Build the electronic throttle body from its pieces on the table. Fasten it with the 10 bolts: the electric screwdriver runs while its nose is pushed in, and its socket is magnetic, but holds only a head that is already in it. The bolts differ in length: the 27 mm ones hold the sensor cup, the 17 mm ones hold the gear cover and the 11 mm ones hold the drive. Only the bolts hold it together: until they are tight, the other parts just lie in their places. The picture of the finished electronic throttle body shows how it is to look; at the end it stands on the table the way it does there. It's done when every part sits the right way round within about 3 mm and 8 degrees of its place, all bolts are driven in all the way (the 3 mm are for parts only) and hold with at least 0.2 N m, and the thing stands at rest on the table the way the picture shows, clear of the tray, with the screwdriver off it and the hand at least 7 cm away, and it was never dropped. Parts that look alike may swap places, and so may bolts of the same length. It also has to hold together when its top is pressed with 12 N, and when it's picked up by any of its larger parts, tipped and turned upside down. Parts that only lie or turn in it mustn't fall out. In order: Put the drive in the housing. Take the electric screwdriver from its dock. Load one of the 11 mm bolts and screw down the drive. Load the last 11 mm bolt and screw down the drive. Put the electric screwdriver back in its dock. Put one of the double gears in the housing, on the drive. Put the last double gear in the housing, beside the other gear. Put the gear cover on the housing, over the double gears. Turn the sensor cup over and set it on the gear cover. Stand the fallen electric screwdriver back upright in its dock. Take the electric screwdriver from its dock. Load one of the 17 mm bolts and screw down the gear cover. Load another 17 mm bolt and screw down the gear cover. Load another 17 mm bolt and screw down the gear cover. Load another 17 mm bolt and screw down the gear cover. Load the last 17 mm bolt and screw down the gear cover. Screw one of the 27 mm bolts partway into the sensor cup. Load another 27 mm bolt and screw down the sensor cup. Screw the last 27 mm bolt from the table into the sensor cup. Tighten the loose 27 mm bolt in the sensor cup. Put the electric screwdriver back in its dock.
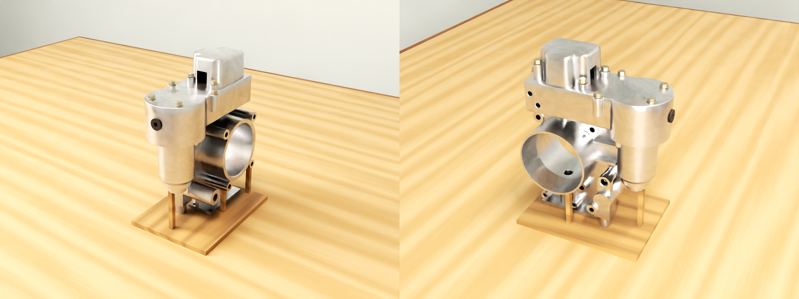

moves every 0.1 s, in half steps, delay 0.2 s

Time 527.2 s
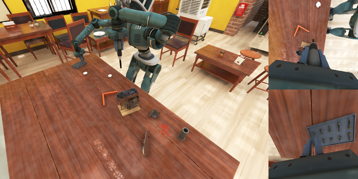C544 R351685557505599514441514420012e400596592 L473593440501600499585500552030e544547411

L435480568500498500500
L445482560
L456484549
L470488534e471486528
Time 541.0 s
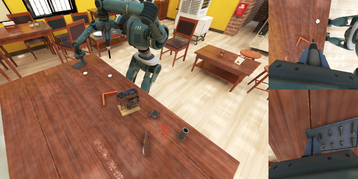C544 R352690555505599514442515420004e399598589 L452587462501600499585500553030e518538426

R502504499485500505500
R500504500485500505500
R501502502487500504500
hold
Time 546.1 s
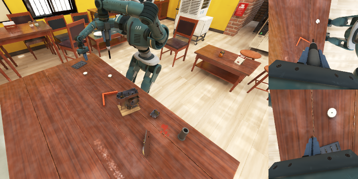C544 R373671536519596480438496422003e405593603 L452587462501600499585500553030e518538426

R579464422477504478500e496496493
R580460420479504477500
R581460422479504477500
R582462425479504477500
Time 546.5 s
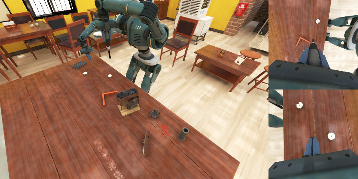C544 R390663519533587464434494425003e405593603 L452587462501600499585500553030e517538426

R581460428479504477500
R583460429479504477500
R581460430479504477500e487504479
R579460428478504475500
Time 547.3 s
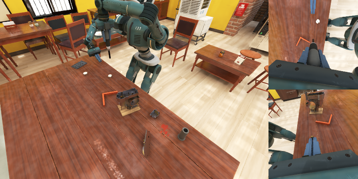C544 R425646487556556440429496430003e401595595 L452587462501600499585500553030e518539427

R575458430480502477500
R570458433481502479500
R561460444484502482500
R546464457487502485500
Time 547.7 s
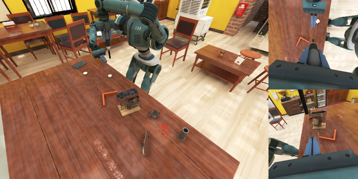C544 R442637472563537431427499432003e398601584 L452587462501600499585500553030e518539427

R531474472491502490500
R518484484494500495500
R508492493
R504496499499500498500
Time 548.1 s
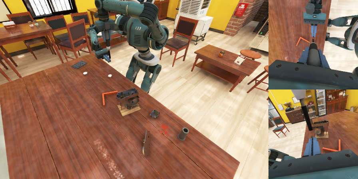C544 R451630464565525428426500433003e397606576 L452587462501600499585500553030e518539427

hold
hold
hold
hold
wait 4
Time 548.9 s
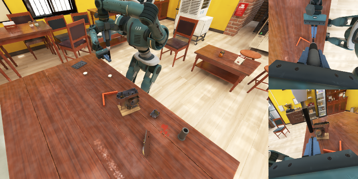C544 R451629463565524428426500433003e397606575 L452587462501600499585500553030e518539427

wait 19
R499500498
R501496496
R505494494
R506492492
R504492493
R503492495
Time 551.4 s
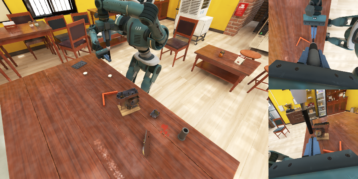C544 R452629462565524428426500433003e396606574 L452587462501600499585500553030e518539427

R501492498
R502492499
R501494498
R502496499
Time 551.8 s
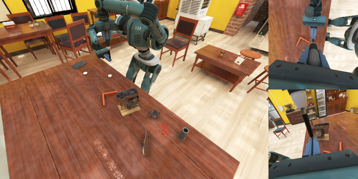C544 R452627461565524428426500433003e396605573 L452587462501600499585500553030e518539427

R502496501
R501496504
R499496504
R497496503
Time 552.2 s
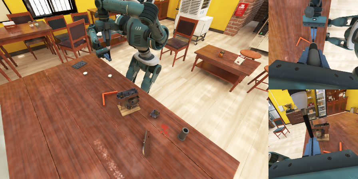C544 R453626461565524428426501433003e396604572 L452587462501600499585500553030e518539427

R496496499
R496496495 L500502500498510501500
R501496496 L502502499499524498500
L502502499499544498500
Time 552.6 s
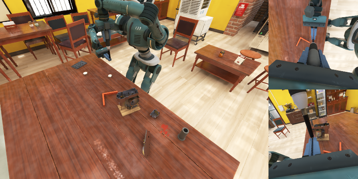C544 R452626461565524428426500433003e396604573 L452587462500600499585500552030e518539426

R502498501 L501502502502564499500
R501498502 L501502502502578499500
L501502502500588500500
R500502500500500500500 L500498500500594500500
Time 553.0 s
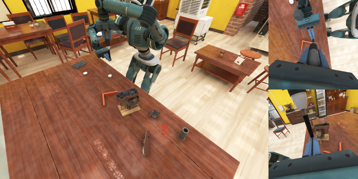C544 R452626461565524428426500433003e396604572 L452587462500600499598500518030e516542425

R500500500 L500498500502594499500
L500498500502588499500
L501498502500580500500
L501498502500558500500
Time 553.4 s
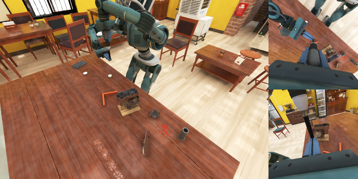C544 R452626461565524428426500433003e396604573 L452587461500600499588500452030e513548422

L500498500500526500500
L500498500
hold
L500498500500500500500
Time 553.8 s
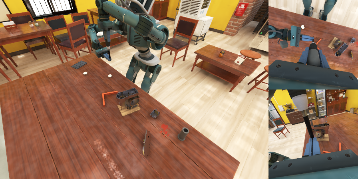C544 R452626461565524428426500433002e396604573 L452587462499600499567500426030e512551420

hold
hold
Re522578510 Le458574485
hold
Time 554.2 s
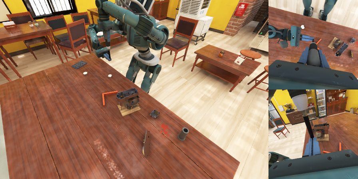C544 R452626461565524428426500433002e396604573 L452587462499600499567500426030e512551420

L496502499
hold
hold
hold
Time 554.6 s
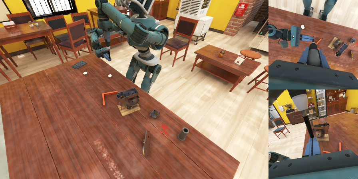C544 R452626461565524428426500433002e399614574 L452587462499600499567500426030e506561418

hold
hold
hold
hold
hold
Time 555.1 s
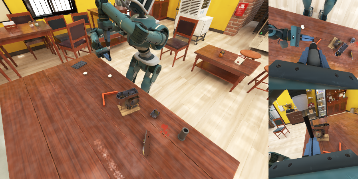C544 R452626461565524428426500433003e399614574 L452587462499600499567499426030e506561419

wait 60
R500500500500500500514
R500500500500500500504
hold
R501500502500500500493
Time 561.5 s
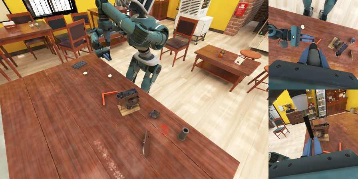C544 R452626461565524428426500433013e399614574 L452587462499600499567500426030e506561419

hold
R500500500
R500500500500500500504
hold
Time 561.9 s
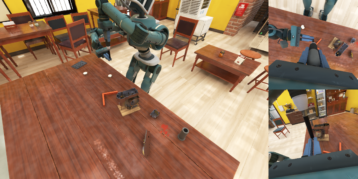C544 R452626461565524428426500433006e399614574 L452587462499600499567500426030e506561418

hold
R496498507
R488496514 L499498498
R478494523501500502500 L503500495e508494498
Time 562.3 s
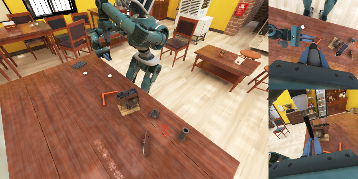C544 R452626461565524428426500433009e399614574 L452587462499600499567500426030e506561418

R470498534503500503500 L506502486e519490492
R460506547506500507500 L513504473e531488486
R448514557509498510500 L517508457e544486481
R437524561512496513500 L522514441e558484477
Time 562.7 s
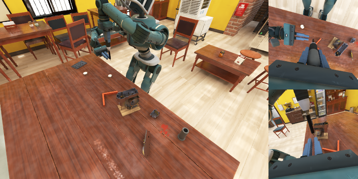C544 R447625468564526428426500433009e399612580 L453588459499600499567500426030e508560418

R430532560516498518500 L528516427e570482475
R427540563517498522500 L534516417e576486475
R426542566520496523500 L539516413
R426544566520496523500 L540520411502500499500e564520470
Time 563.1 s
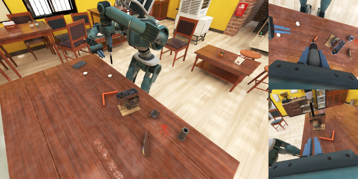C544 R433631481561540432427498432009e402607592 L458591446499600499567500426030e520557413

R424546567520496523505 L539522407
R424546568521496523500 L537522408
R427546570521496523500 L536520412
R426546568521496523500 L537520416
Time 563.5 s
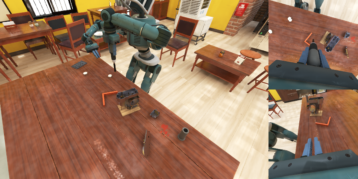C544 R417640495555559441429495430009e404601600 L466596426499600500567501426030e535560407

R424548568521496523506 L538522418
R423546569521496523506 L534524419e542520494
R421544572521496523497 L532526424
R423542571521496523500 L527528436
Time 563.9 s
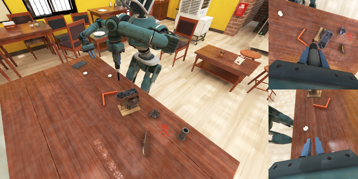C544 R401650510545576453432495427015e406599604 L474601408500600500567501426030e545567403

R423542569521494523500 L521530450
R423542569521494523500 L513528467
R421542572521496521500 L507522481
R421542572521496521500 L504516493
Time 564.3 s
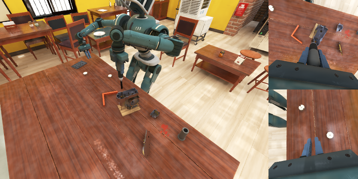C544 R384659525533589467436496424012e407598605 L480608395500600500567501426030e552571402

R419540570521494523500e493498492 L502510499
R421540570523494522500
R421538570521494523500
R424540567521494521500
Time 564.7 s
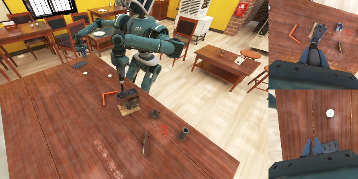C544 R367668541519597483439498421012e407598604 L480611394500600500567500426030e553573402

R425540562520496519500
R433542555520496517500
R445542548517496516500
R460536533512498513500
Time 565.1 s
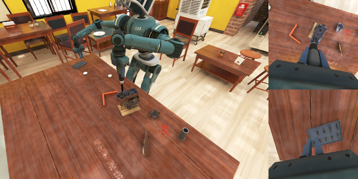C544 R351676555506600498442502419012e405600601 L480611394500600500567500426030e553573402

R475528520507498508500
R488520510
R495512506501500502500
R498506501
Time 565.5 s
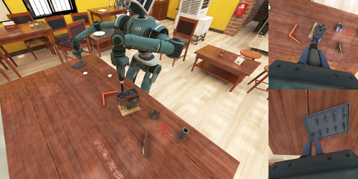C544 R343684561498600506444504418012e403603597 L480611394500600500567500426030e553573402

R500502500
hold
hold
hold
hold
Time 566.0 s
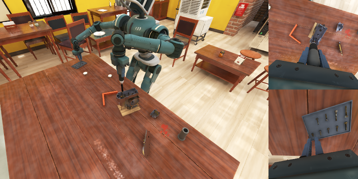C544 R343685562498600506443504418012e403604597 L480611394500600500567500426030e553573402

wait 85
R500502500
R500504500
R501508502500502500500
R502510501
R502510499500502500500
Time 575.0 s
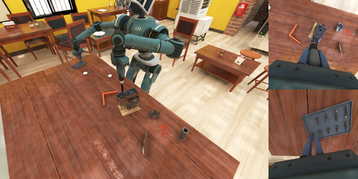C544 R343685562498600506443504418012e403604597 L480611394500600500567500426030e553573402

R502510499
R501510502
R501510502
R500510500
